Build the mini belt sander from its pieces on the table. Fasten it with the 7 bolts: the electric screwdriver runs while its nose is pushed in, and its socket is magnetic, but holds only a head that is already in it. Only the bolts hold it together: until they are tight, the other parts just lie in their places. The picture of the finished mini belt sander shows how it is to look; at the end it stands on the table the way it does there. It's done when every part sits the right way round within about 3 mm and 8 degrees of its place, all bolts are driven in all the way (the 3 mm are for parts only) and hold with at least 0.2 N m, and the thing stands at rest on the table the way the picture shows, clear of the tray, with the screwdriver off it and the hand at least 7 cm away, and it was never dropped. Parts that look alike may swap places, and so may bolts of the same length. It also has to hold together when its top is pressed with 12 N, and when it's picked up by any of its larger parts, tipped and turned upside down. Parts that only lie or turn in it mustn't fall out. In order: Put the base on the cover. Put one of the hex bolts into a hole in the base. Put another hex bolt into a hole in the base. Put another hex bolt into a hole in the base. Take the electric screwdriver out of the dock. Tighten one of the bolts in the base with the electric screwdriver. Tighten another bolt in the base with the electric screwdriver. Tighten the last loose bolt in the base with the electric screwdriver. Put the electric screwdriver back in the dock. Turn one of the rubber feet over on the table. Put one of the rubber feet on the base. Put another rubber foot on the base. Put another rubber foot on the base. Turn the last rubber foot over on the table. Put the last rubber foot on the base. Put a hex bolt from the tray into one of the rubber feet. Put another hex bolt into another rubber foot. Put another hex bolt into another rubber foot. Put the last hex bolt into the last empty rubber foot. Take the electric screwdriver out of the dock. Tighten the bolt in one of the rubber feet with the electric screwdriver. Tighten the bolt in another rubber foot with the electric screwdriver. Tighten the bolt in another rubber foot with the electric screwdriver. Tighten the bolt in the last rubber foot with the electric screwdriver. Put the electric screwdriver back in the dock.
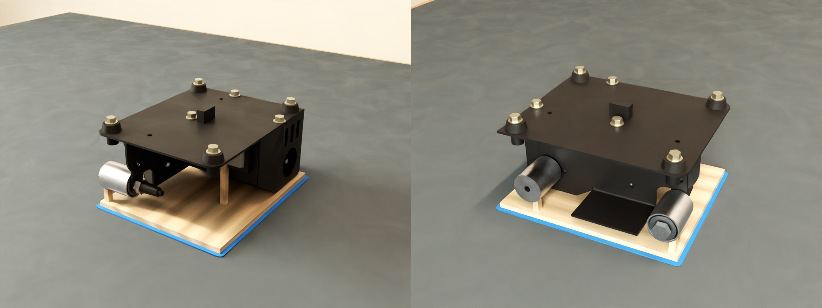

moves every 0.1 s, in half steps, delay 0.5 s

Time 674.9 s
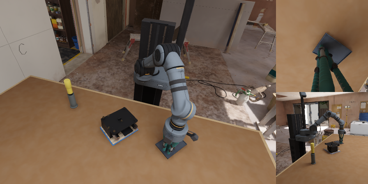C539 R556673350500600500462500592015e541566396

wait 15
R500494500
R499484502
R498464503
R495440504501500503500
R486424512504502509500
R470422527507502520500
R458432540508502530500
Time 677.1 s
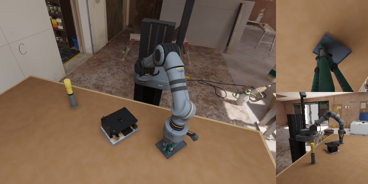C539 R556673350500600500462500592015e541566396

R451446548509502536500
R447458548510502538500
R444468548510504538500
R444474548510504538500
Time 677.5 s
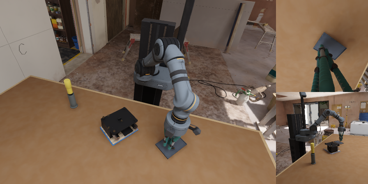C539 R554659352496600501463498593015e541558402

R444478548509502540500
R445482547509502540500
R445486547507502539500
R444488548508504537500
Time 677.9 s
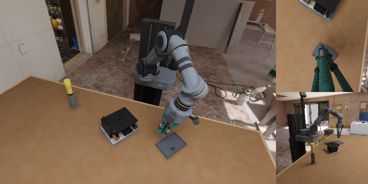C539 R543648362472596506466484593015e544554408

R446488549508502537500
R448488549507502539500
R449490547507502539500
R448494549509502540500
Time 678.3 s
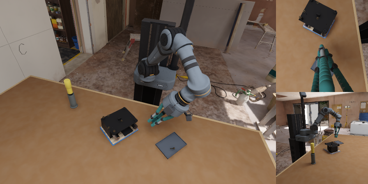C539 R533644371450586512473472592015e547553409

R447498550507502539500
R448500549507502536500
R447500548507502536500
R448504546508502535500e516546472
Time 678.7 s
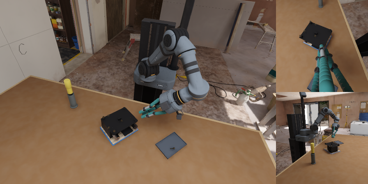C539 R520641382427566518486460591015e552555409

R452510542507500532500
R464518534504500525500
R474528524503502518500
R487532514502502508500
